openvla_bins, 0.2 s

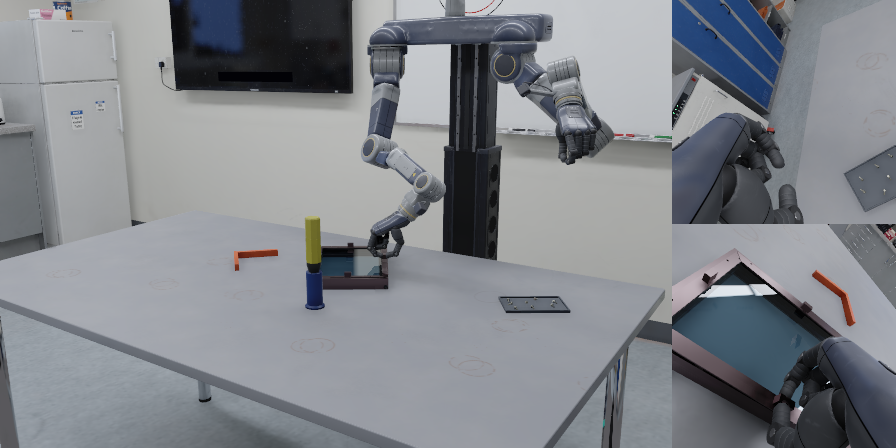R 132 97 1932, -4 97 25, -100 -6 6, 0, tips 18 35 106, 19 54 108, 7 44 67, -10 42 59, -21 41 53. L 536 -136 1608, 3 97 25, 1 -25 97, 8, tips 17 -30 107, 18 -64 107, 6 -44 74, -10 -40 66, -22 -39 59. Base. Camera 602, -2 -97 -24

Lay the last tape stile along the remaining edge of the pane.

127 129 128 128 126 128 0 128 128 128 128 128 128 128 128 128 128 128 128 128 128 128 128 128 128 128 128 128 22 128 128 128 128 128 128 128 128 128 128 128 128 128 128 128 128 128 128
